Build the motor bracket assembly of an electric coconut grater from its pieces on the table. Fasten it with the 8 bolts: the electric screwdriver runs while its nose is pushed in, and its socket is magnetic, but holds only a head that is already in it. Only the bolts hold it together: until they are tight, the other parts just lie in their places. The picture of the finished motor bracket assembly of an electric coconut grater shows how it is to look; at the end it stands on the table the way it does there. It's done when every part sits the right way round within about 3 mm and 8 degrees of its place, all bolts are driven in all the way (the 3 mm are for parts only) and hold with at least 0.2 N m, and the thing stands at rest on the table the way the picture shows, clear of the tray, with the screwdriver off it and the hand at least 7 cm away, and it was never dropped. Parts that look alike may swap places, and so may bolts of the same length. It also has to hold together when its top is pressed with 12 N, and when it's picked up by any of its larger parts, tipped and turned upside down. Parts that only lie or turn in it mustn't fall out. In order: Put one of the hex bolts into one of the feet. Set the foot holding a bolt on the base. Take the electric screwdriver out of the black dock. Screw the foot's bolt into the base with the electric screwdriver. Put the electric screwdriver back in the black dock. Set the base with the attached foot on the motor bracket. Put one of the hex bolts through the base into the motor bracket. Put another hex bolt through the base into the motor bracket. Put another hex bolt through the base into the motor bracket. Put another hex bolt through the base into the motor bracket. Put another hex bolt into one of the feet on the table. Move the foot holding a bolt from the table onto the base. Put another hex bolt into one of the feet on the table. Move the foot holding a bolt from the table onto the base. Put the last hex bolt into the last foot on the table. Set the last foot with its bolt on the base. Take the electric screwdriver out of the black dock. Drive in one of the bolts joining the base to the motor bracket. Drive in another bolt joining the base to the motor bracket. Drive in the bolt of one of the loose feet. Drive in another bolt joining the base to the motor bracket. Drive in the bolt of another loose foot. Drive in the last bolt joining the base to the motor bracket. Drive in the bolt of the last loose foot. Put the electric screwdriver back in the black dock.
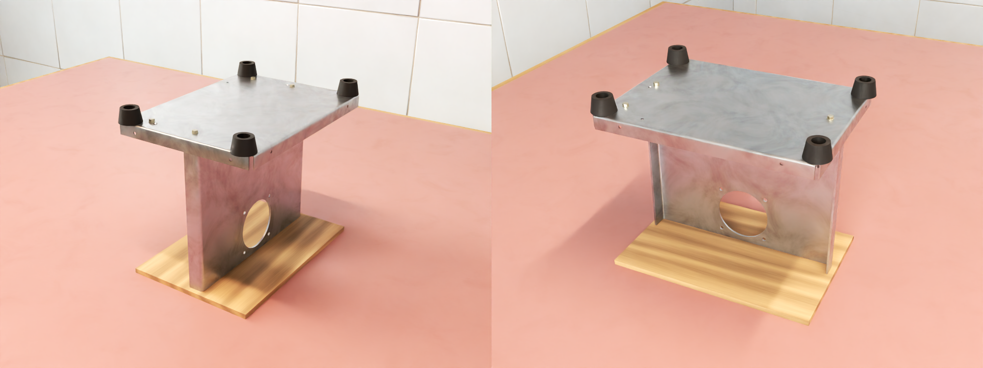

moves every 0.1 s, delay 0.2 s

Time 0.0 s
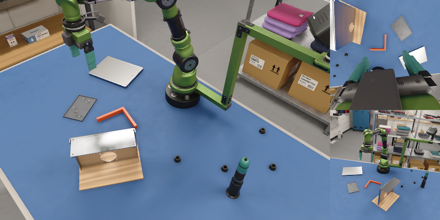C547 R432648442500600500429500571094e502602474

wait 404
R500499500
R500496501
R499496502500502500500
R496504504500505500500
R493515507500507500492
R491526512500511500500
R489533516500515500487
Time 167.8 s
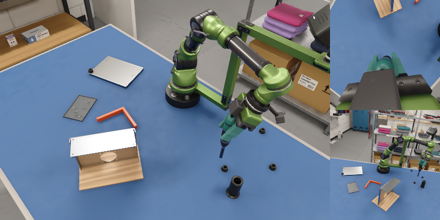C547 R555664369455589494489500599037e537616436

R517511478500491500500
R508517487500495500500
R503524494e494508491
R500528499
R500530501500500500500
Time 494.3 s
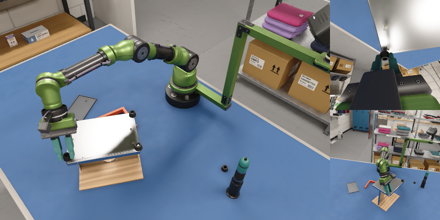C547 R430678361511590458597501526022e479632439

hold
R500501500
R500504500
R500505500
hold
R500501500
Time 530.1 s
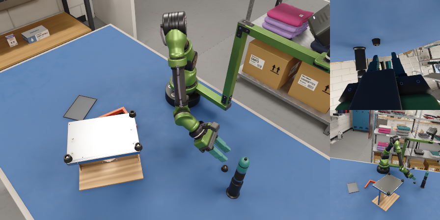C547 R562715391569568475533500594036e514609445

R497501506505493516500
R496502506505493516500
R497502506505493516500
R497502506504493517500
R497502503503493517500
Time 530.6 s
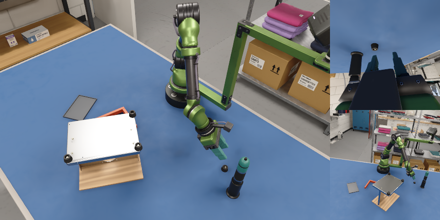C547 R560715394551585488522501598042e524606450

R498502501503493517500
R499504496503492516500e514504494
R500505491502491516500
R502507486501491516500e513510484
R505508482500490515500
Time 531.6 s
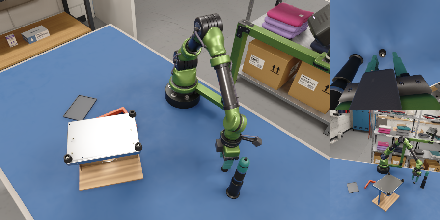C547 R562722385501600501492499600042e539614439

hold
hold
hold
hold
hold
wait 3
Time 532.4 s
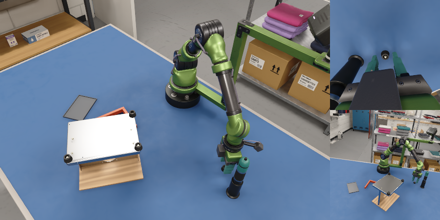C547 R562724384500600501491499600042e538615437

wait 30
R500501500
R500505500
R500508500e496504495
R500509500
R500508500
R500505500e497502497
hold
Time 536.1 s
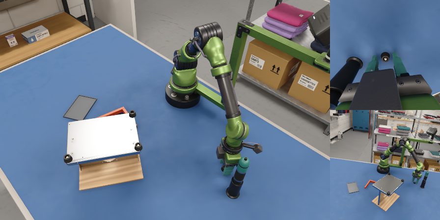C547 R562728384500600501491499600042e538617435

hold
R500500500500500500460
R500500500500500500460
R500500500500500500460
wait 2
R500500500500500500473
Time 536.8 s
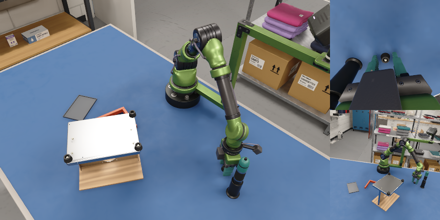C547 R562728384500600500491500600027e537617434

hold
hold
hold
hold
hold
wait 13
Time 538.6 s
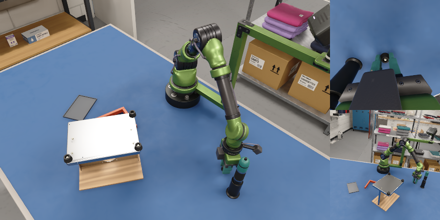C547 R562728384500600500491500600023e537617435

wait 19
R500499500
R500494500
R500488500e494495505
R496480504500498500500
R490474510500495500500e486484518
R481475518500490500500
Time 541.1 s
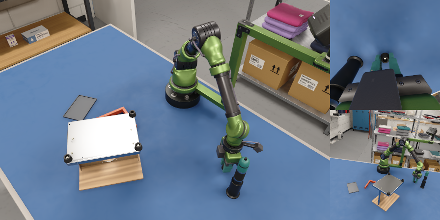C547 R561724385500600500490500600023e535615437

R471478524500486500500
R465478526500485500500
R461475524500485500500
R457473519501485500500
R455473514501486501500
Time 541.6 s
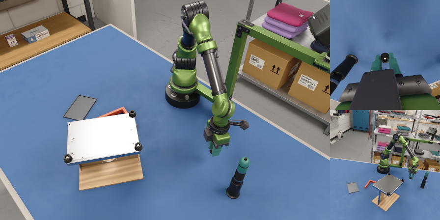C547 R544709397500600499465501594023e525604454

R454472510501488501500
R453471506500489500500
R452471501500491500500
R453472498501491500500
R454471497501491501500
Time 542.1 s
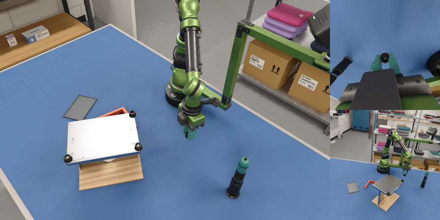C547 R519694400500600499446501584023e522599469

R455471498500491501500
R455473498500491500500
R453475498500491500500
R452478499500490500500
R451480500500489500500
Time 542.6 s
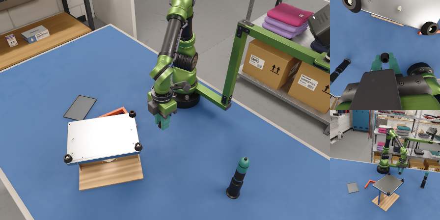C547 R497680399500600500434501575023e519599470

R450482500500487501500
R450484499500487501500
R449488499500486500500
R449491498500485500500
R447494498500485501500
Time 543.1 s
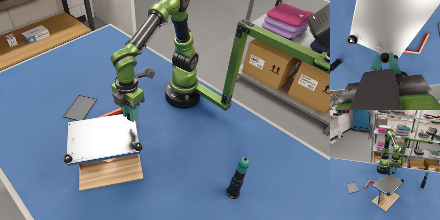C547 R467671398501600500417501556023e510602464

R446497498500484501500
R445500500500483500500
R446502501499483500500
R448506501499483500500
R451509501500483501500
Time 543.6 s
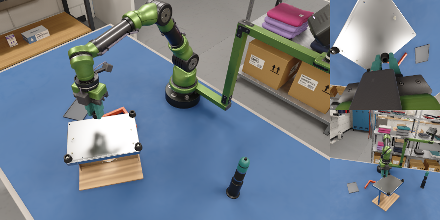C547 R442670398501600500405501532023e494611455

R459510500500486501500
R468509500500489501500
R480511500500493501500
R491512500500497500500
R498511500
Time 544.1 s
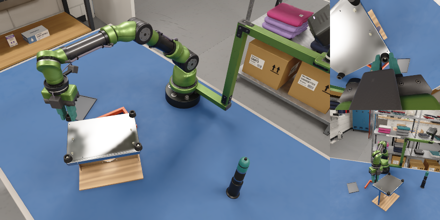C547 R422675398500600500400500510023e480623449

R500509500
R500505499
hold
hold
hold
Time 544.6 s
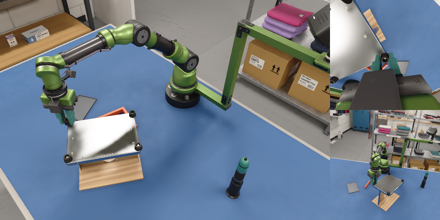C547 R422679398501600500400501509023e479623449

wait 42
R501501500
R501502500
hold
hold
hold
hold
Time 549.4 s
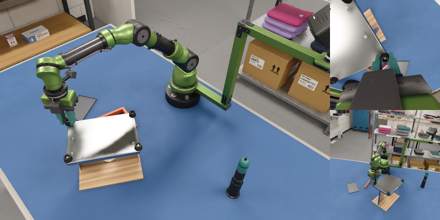C547 R422679398501600500400501509023e480623450

hold
R500502500
R501505500
R501505500
hold
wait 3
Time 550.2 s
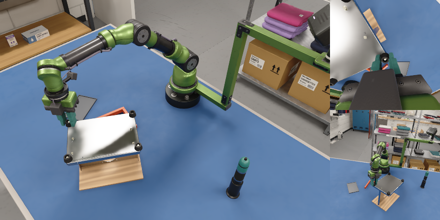C547 R422681398501600500400501509023e480623450

hold
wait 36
R499500500
hold
hold
hold
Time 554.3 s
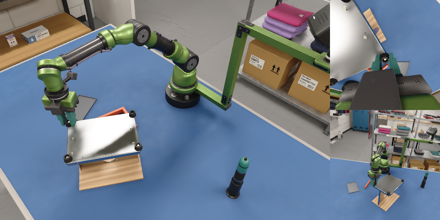C547 R422681398501600500400501509023e480623450

hold
hold
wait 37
R500500500500499500514
R500500500500499500510
hold
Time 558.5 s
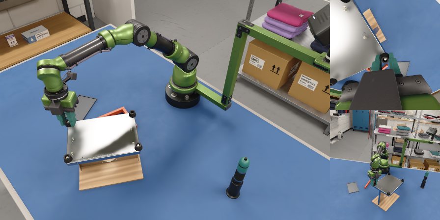C547 R422681398501600500400501509023e480623450

hold
hold
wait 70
R500499500
R501495500
R501488500499500500504
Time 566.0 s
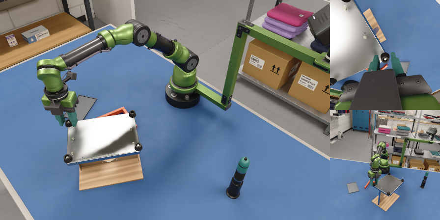C547 R422681398501600500400501508033e480623450

R502478499496498501500
R503471499493494501505
R508470498490490500500
R513472497488488500504
R521474495488486500500
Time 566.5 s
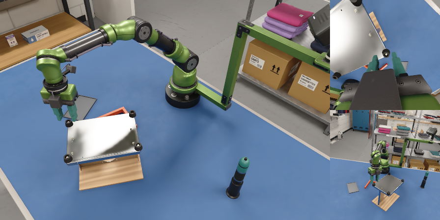C547 R424669397500600491400500500038e482619454

R528478493489485499505
R537484492491484498500
R546489491492484498504
R552496490495484499500
R554502489497485499504
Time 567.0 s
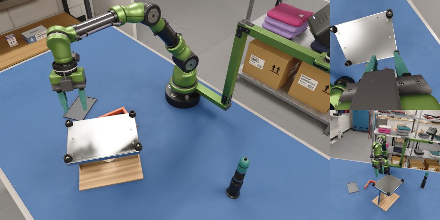C547 R441659394508596473404500473051e492608464

R554507489499487499500
R553509489500488499503
R552509490500488499500
R552508490500487499504
R552507490499487499500
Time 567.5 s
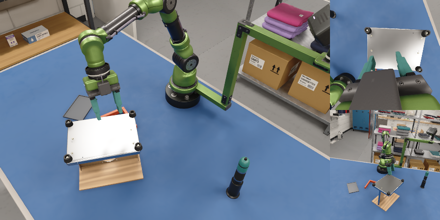C547 R466662389515595473412500452058e504602468

R552508489499487499500
R552509488499488499500
R552510487498488498500
R553511487497487497500
R554511486497487497505
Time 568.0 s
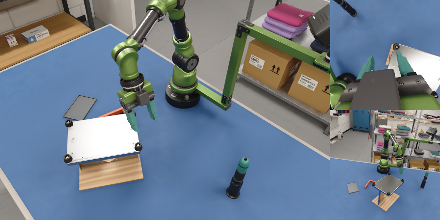C547 R494666383522594476426500433062e511601469

R553511485497487496500
R552511484496487495500
R552510482496487494500
R553510481496487494497
R552511481495487493500
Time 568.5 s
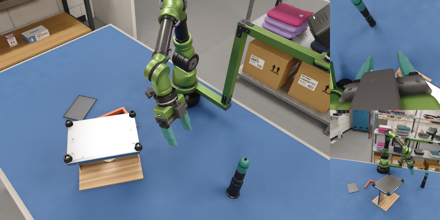C547 R526673375536590477446500416067e511602463

R550512481495487492500
R549513480496487491500
R548513480496487490500
R542515483497490492500
R533516487497493494500
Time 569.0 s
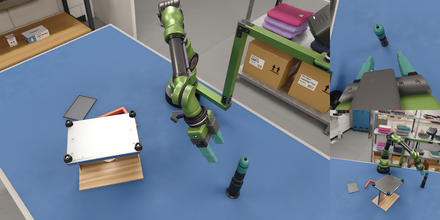C547 R553679365554582482468500405064e507609448

R522514492
R512511496
R504507499500500500500
hold
R499500500
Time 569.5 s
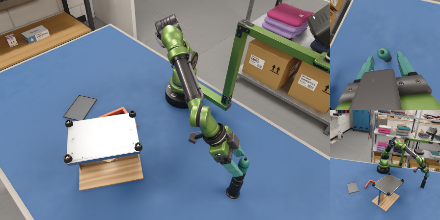C547 R564686361560579484475500403064e507615440

hold
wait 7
R501501500500500500503
R503504499
R506509499500500500493e504502495
R510514497
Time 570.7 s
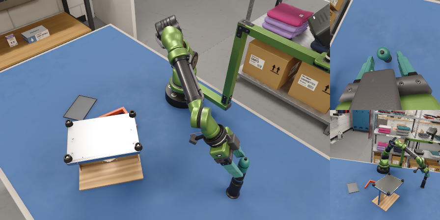C547 R564687361560579484475499403064e507615440

R514517496500500499489
R512516497
R508512498
R504506499
hold
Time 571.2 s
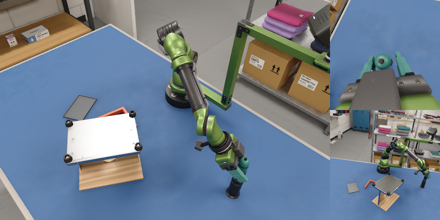C547 R569694360560578484475500403056e509618435

hold
R500500500500500500460
R500500500500500500460
R500500500500500500460
hold
R500500500500500500460
R500500500500500500460
